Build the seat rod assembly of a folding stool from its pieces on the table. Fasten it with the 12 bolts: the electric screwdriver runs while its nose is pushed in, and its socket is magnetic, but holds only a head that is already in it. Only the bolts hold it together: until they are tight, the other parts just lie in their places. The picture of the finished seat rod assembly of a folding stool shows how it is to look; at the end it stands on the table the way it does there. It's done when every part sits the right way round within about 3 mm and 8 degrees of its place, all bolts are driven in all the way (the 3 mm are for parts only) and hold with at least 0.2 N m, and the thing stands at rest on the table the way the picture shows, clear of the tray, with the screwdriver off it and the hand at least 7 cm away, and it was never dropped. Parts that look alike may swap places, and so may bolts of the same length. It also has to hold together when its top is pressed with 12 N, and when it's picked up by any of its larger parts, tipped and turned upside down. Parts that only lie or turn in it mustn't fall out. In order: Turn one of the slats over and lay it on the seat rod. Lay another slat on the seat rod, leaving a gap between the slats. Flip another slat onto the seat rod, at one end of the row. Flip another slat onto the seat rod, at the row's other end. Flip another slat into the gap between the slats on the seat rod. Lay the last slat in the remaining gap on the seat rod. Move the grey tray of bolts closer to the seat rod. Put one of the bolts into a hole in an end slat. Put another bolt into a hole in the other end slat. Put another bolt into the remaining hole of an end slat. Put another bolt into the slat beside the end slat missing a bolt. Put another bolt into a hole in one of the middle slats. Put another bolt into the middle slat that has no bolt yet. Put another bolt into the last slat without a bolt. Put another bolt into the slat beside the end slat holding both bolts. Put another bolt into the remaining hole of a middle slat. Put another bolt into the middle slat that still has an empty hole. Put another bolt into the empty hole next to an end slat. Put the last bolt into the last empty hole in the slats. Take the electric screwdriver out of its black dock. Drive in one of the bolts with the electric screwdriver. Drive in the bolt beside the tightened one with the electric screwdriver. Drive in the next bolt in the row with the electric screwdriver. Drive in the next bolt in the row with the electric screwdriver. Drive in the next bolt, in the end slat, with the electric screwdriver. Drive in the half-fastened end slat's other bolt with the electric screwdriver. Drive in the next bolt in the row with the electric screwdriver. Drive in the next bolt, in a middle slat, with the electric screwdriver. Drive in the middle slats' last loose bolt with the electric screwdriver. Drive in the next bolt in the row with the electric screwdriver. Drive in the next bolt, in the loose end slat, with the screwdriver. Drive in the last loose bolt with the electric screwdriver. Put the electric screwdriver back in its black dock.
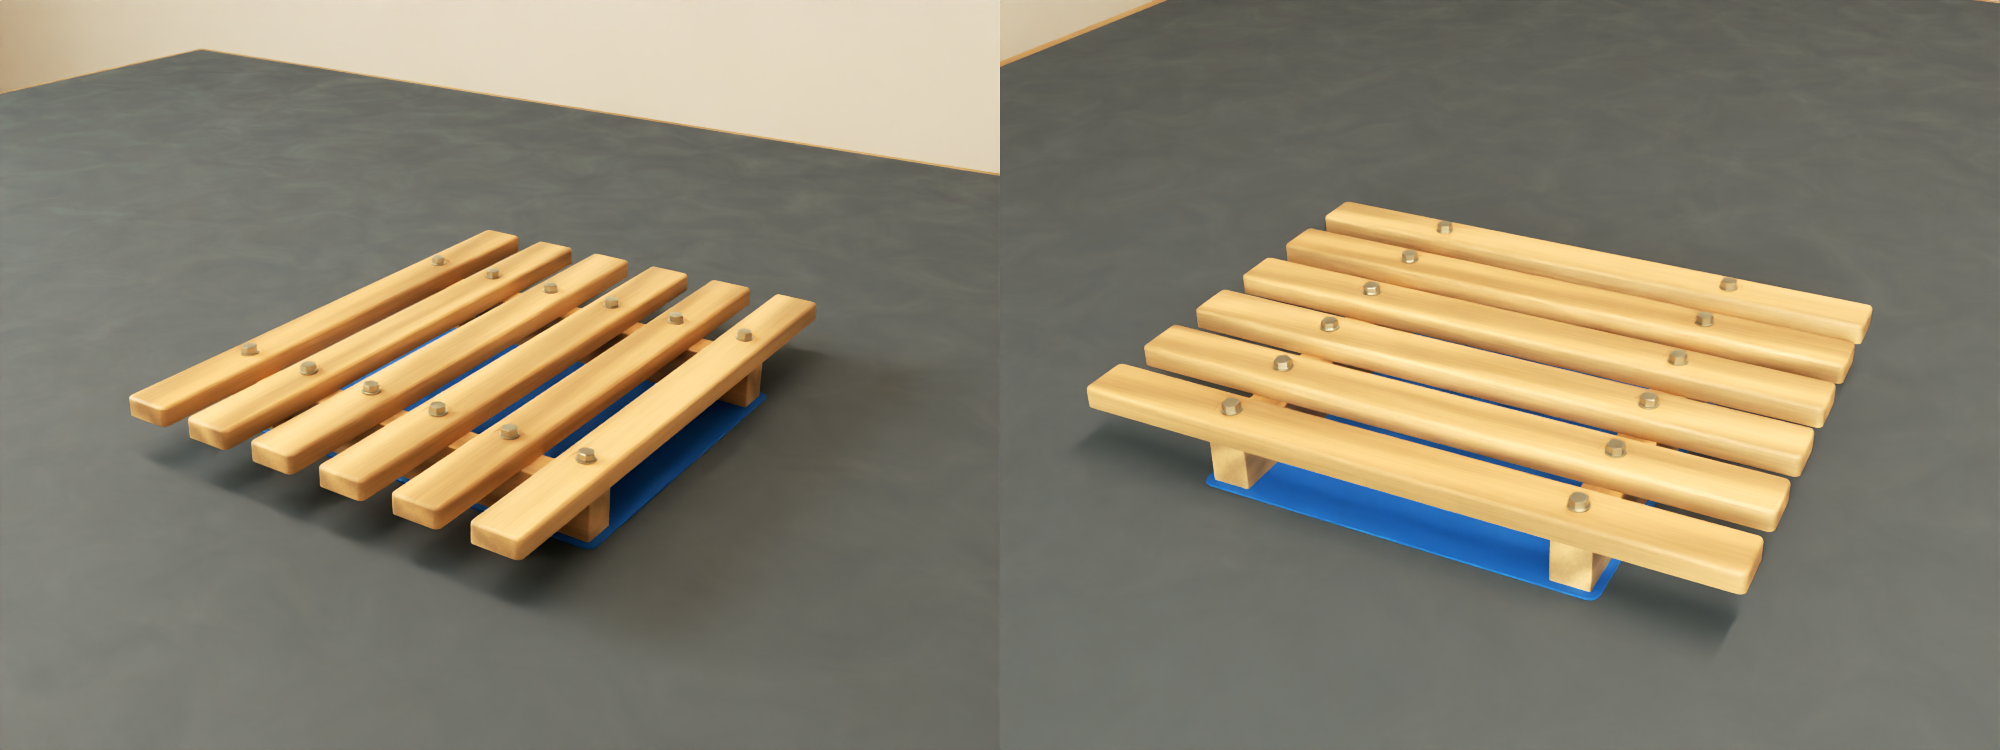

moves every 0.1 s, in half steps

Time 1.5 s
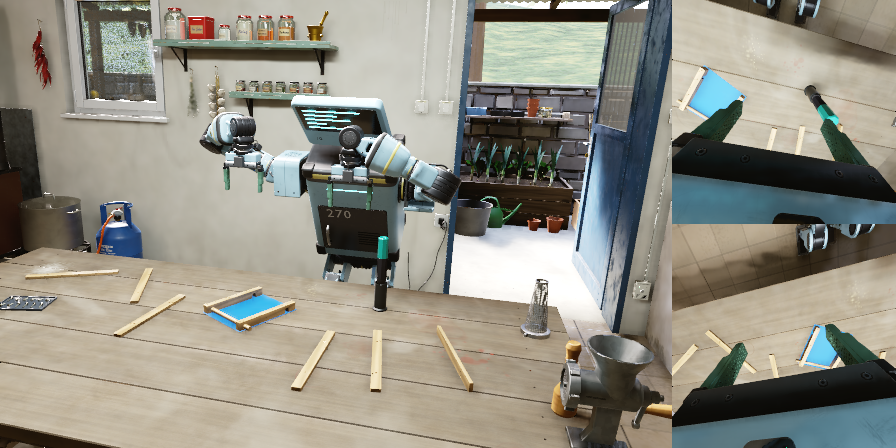C515 R423596695500600500597500475110e385559760 L513597646500600500597500476110e582577639

hold
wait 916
B503499500
B512495500
B526489500
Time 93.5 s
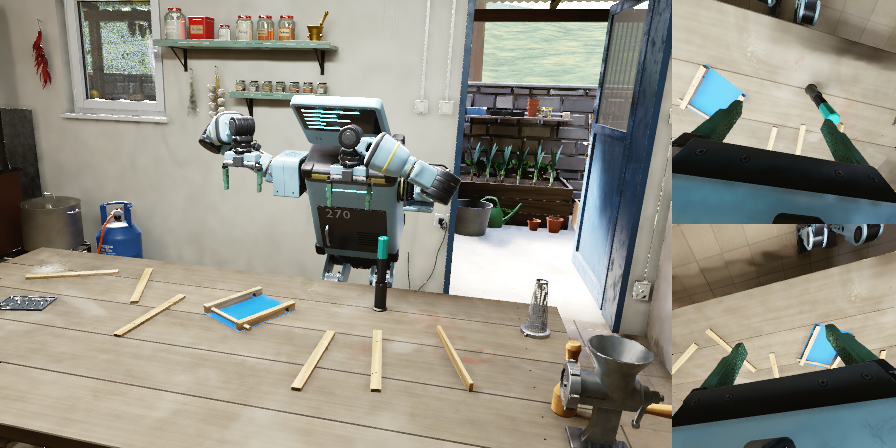C515 R421595693500600500597500475110e384559758 L511597644500600499597500476110e581577637

B539483500
B548479501
B551478501
B549479500
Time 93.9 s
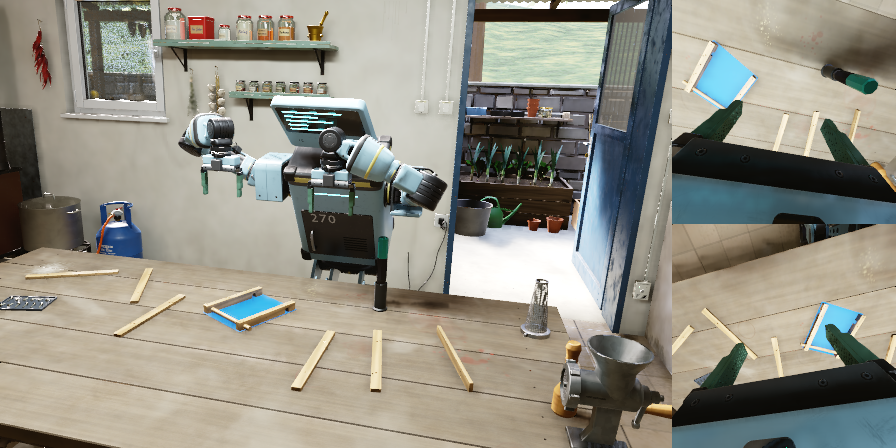C515 R407596673500600500597500476110e371559741 L497598625500600500597500476110e568577620

B543482500
B533486500
B520491500
hold
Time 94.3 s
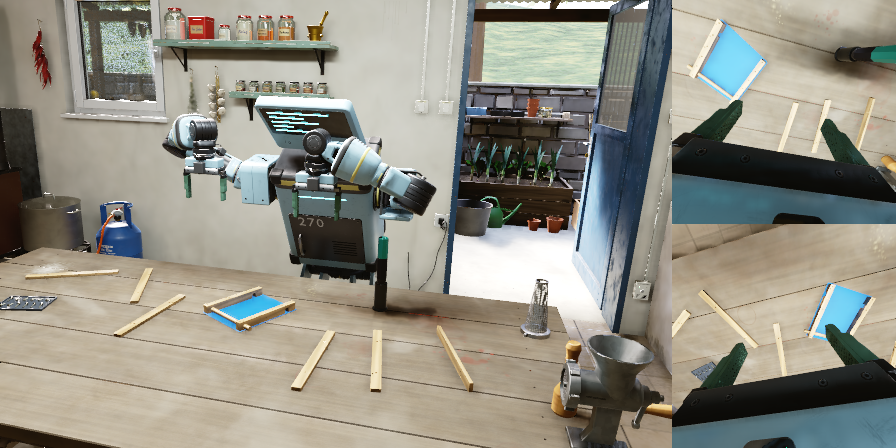C515 R398596661500600501597500476110e361559727 L488598613500600500597500476110e558577607

hold
hold
hold
hold
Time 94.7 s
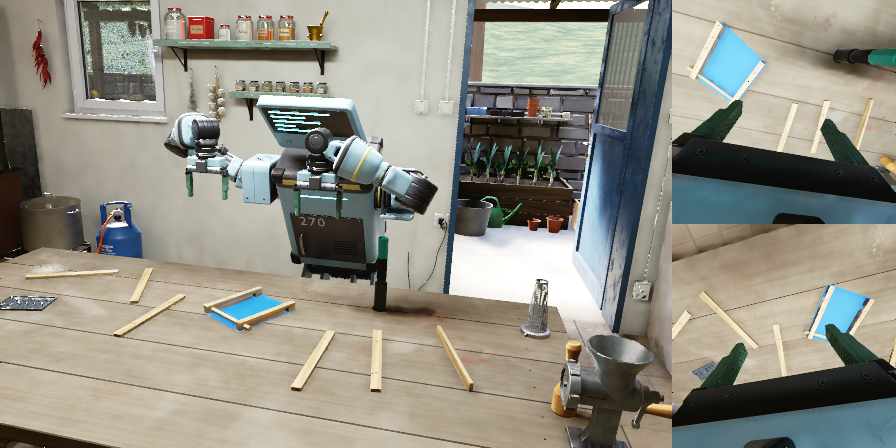C515 R399596663500600500597500476110e361559728 L489597614500600500597500476110e558577607

hold
hold
hold
hold
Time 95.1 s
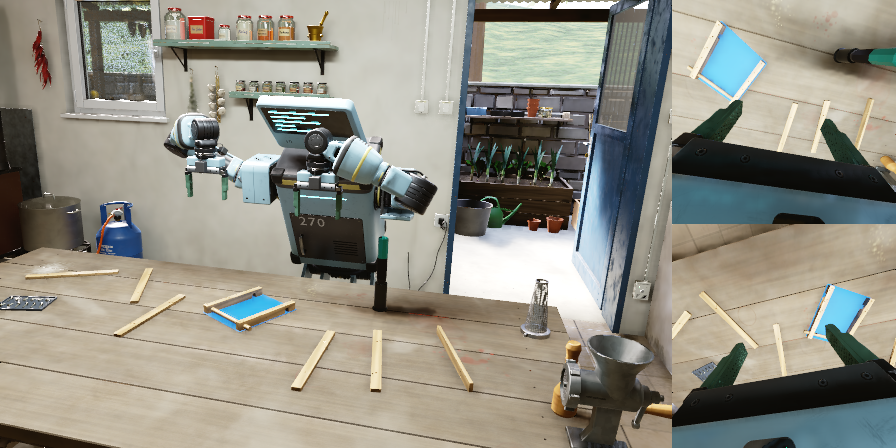C515 R399596663500600500597500476110e361559728 L489597614500600500597500476110e558577607

hold
hold
hold
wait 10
L500496500e502490502
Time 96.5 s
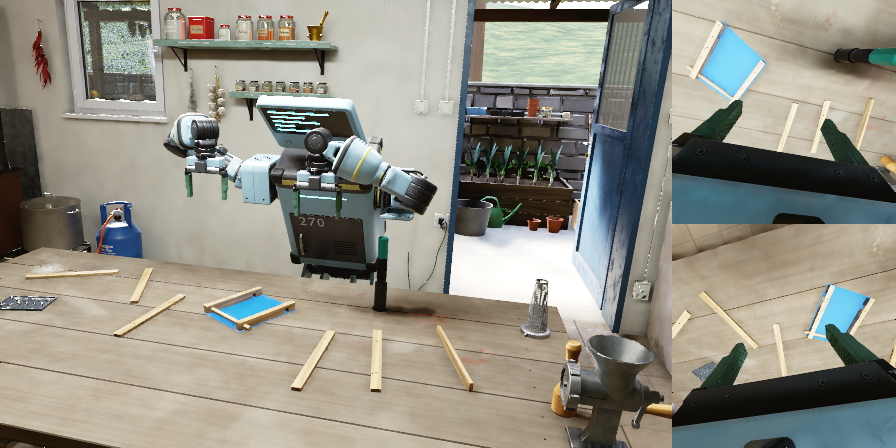C515 R399596662500600500597500476110e361559728 L489597614500600500597500476110e558577607

L500490500
L500482500e505474505
Re502506500 L500478498
L503476493e507472509
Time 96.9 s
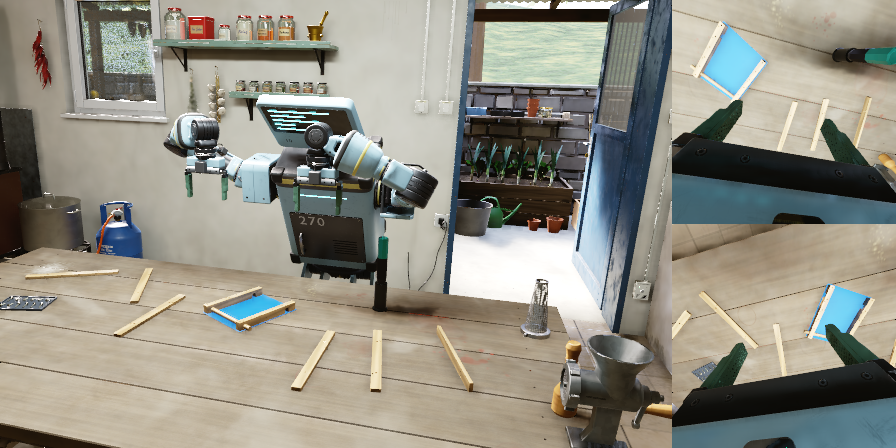C515 R399597663500600500597500476110e361558728 L489594614500600500597500476110e558572608

L508484487500500500460e516470510
L515490478500498500460e526474508
L523512466500498500460e535486505
L529530453500498500460e546488507
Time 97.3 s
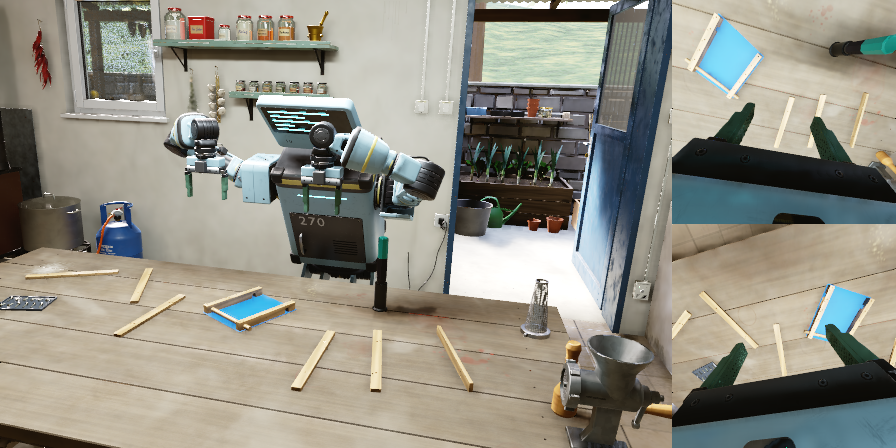C515 R399596662500600500597500476110e361558728 L493593608500600500597500477072e563567610

L536544446500496500465e550492509
L540550441500496500500e552490510
L542552441500496500500e548498509
L544560441500496500500
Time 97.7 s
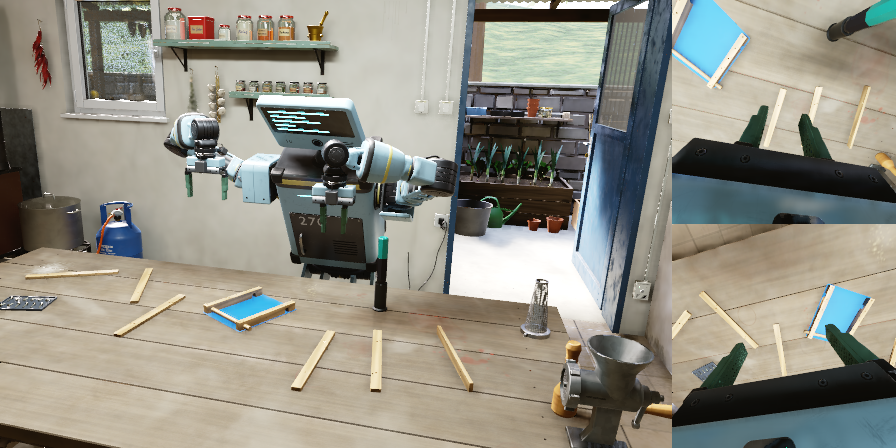C515 R399596663500600500597500476110e361558728 L502605595500600500598500480044e574566612

L541564439500496500500
L538562442498496500500
L534564444498496500500
L534564442500496500500e520530497
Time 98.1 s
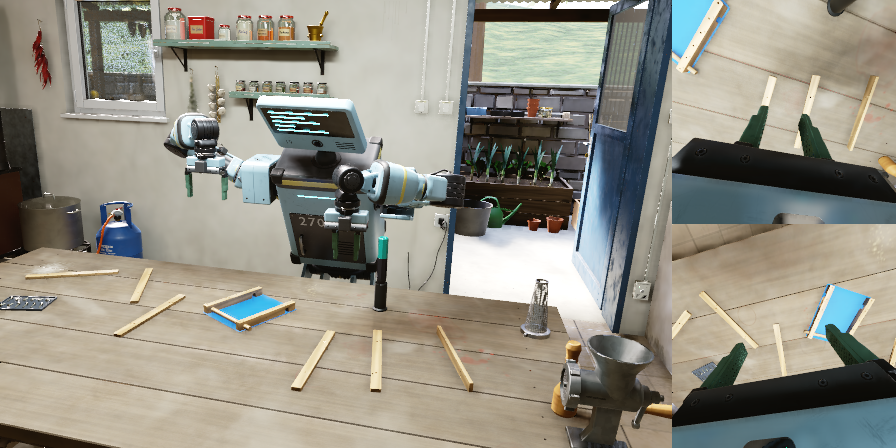C515 R399596663500600500597500476110e361558728 L510620582500600500599500483044e581575611

Re500500498 L536566440500496500500
L536568442498496500500e514532500
Re500508498 L538574446500496500500
L536558444498496500500e508528499
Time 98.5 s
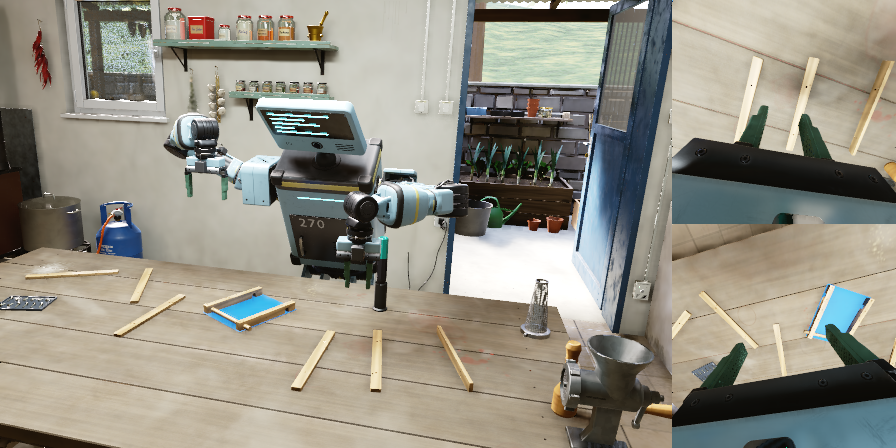C515 R399595662500600500597500476110e361559728 L518634569500600500599500486044e584581610

Re498492500 L536564446498496500500
L539576448500496500500e503552495
L536562446498496500500
L534572458
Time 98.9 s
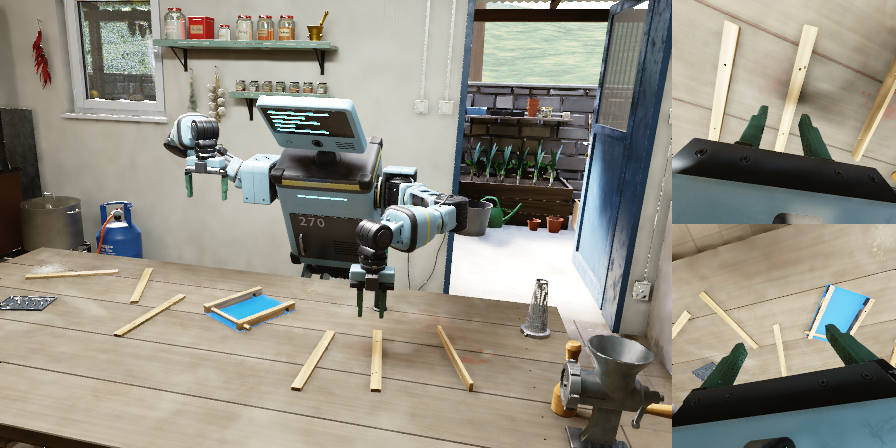C515 R399596662500600500597500476110e361559728 L527650558500600501599500489044e584591609

L521552463498498500500
L514544472
L511534480500498500500
L507522491
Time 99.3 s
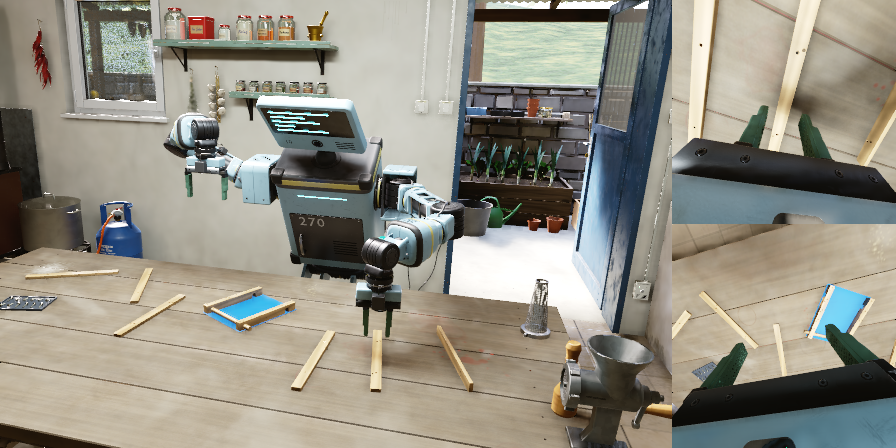C515 R399596662500600500597500476110e361559728 L530659552500600501600500490044e582596609

L504512497
hold
hold
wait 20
L500500500500500500492
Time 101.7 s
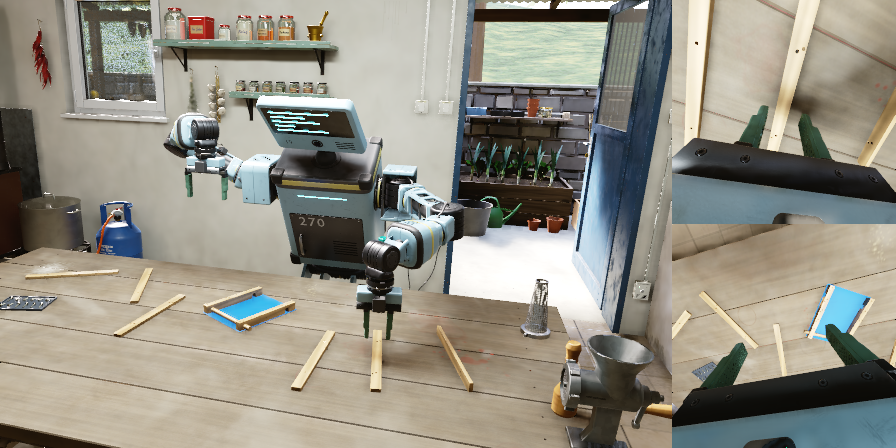C515 R399596662500600500597500476110e361559728 L530659552500600500600500490044e582596609

L500504502
L501508506
L502516514
L503526522
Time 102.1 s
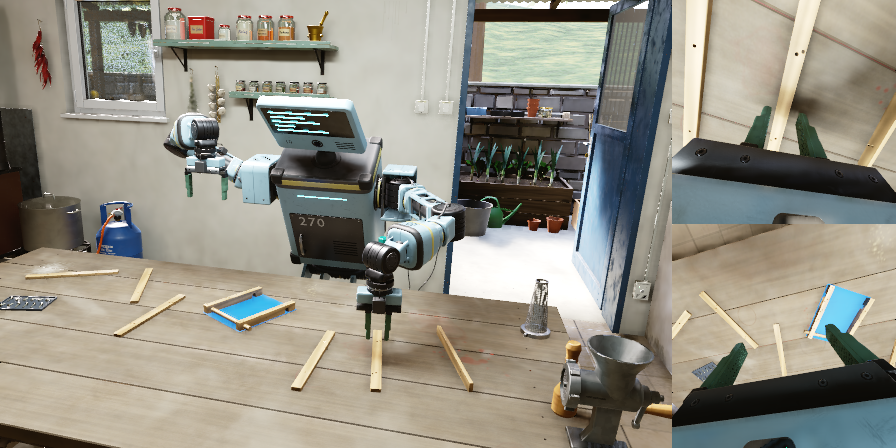C515 R399596662500600500597500476110e361559728 L530661553500600500600500490036e583597609

L502534528
L504538530500498500500
L504536524
L503532518
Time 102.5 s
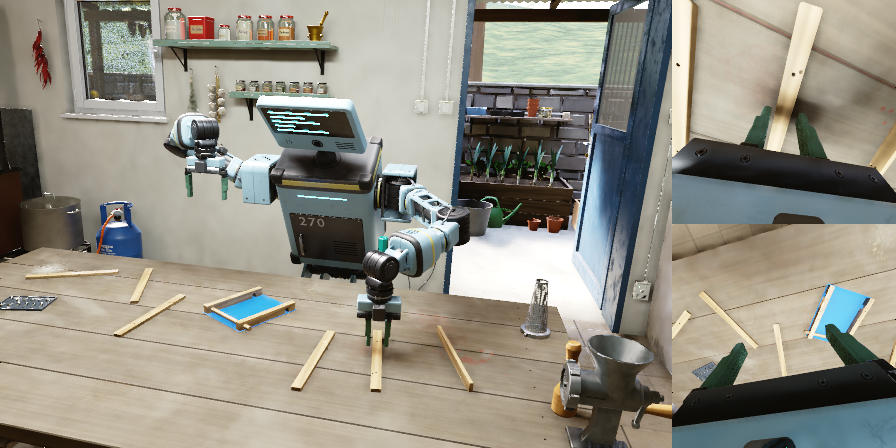C515 R399596662500600500597500476110e361559728 L531669559500600500600500491036e587601611

L502528512
L503524508
L500518502
L500512500
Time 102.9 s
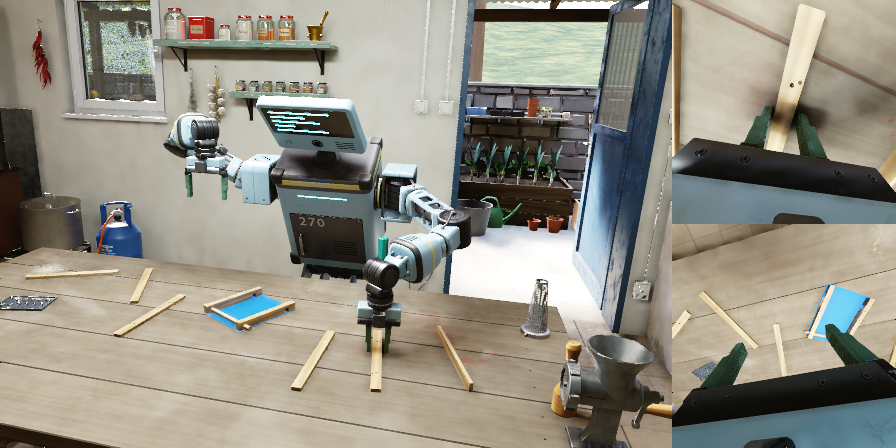C515 R399596662500600500597500476110e361559728 L532675561500600500600500491036e588603611

L500506500
L500502500
L500500500500500500464
hold
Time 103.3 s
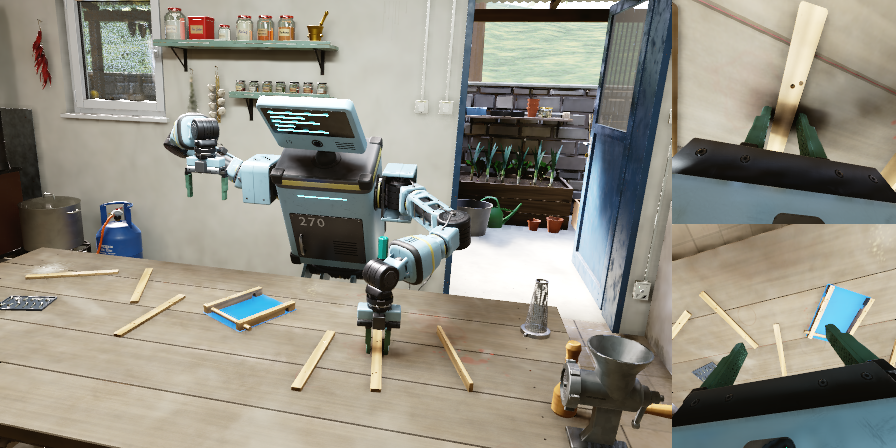C515 R399596662500600500597500476110e361559728 L531675561500600500600500491032e588603611

hold
hold
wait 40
R498500500
R496502501500502500500
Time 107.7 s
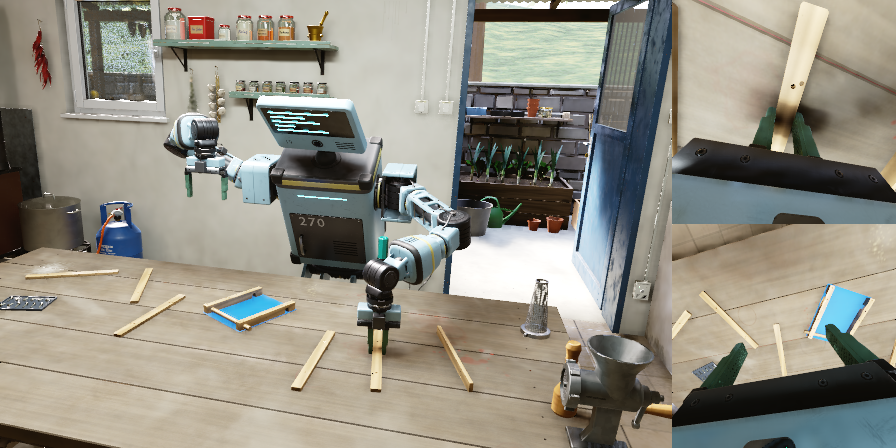C515 R398596662500600500597500475110e361559728 L531675561500600500600500491024e588603611

R492504501498504498500
R486504502498506498500e498508512
R482506503498506498500
R482508501497508496500e496512515
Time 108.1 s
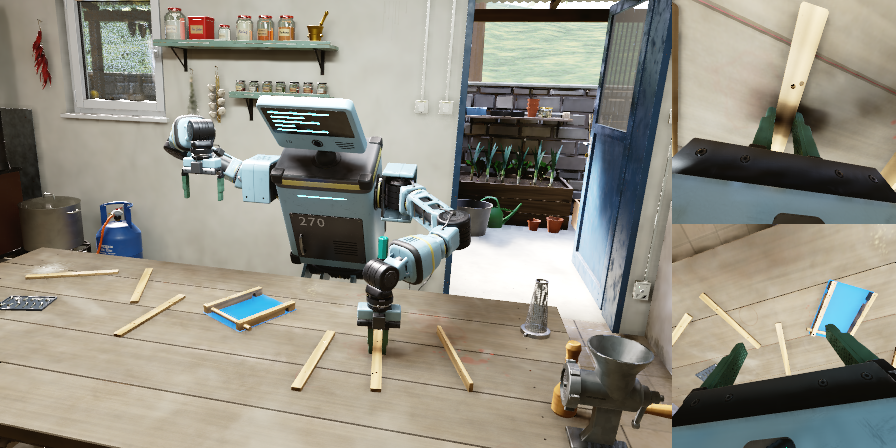C515 R395597663502600498596498471110e360561730 L532675561500600500600500491024e588603611

R478510501497510496500
R476512502497510496500e494522517
R474516502497510494500e497522519
R474516502497510492500e495528519
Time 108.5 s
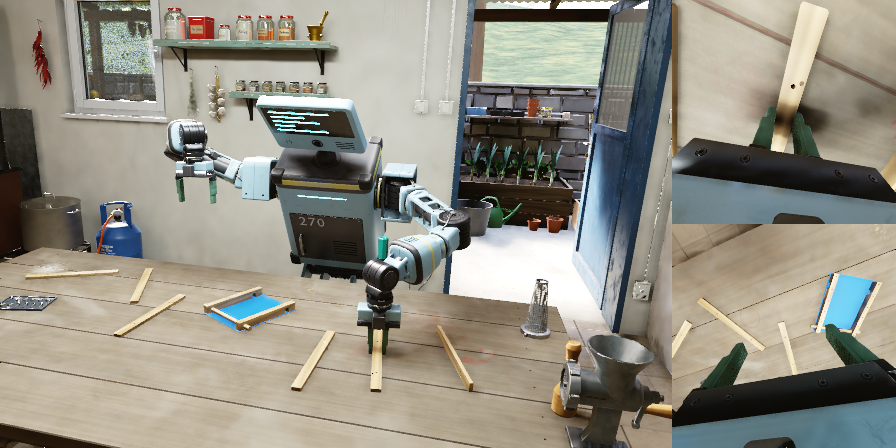C515 R390600663505600496593493464110e359566734 L532675561500600500600500491024e588603611

R474520500497510492500e492532515
R475526498497510492500e492536511
R477528497497510492500e491538509
R479530495499508492500e493540505
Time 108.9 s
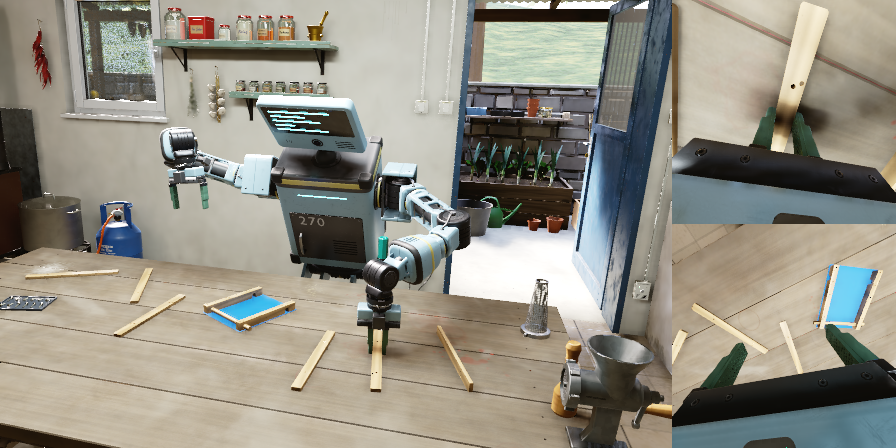C515 R384606663512599493589487457110e357574737 L531675561500600500600500491024e588603611

R483532492499508492500e492542501
R486536490499506492500
R490536485499504494500
R495540482499502492500e494538487
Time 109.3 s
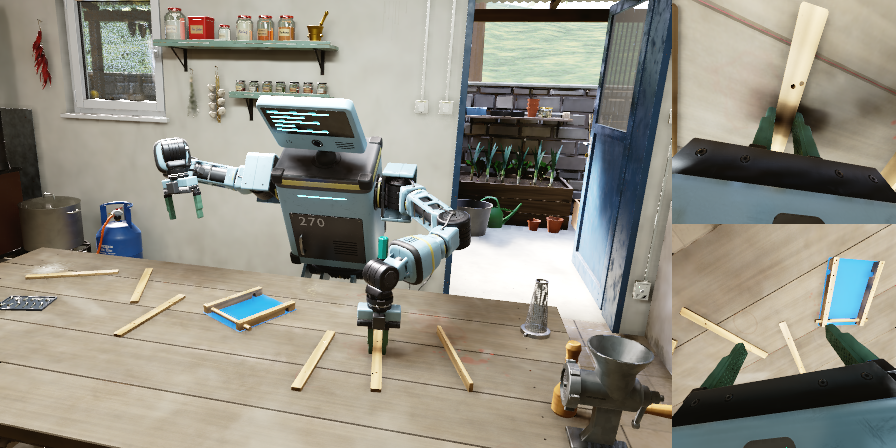C515 R382614660517598492586481454110e355584736 L531675561500600500600500491024e588603611

R501538478499500492500 Le498494498
R504536475 L500500500
R508536473501498496500e493540469
R512536470501496496500e495534464 Le498502498
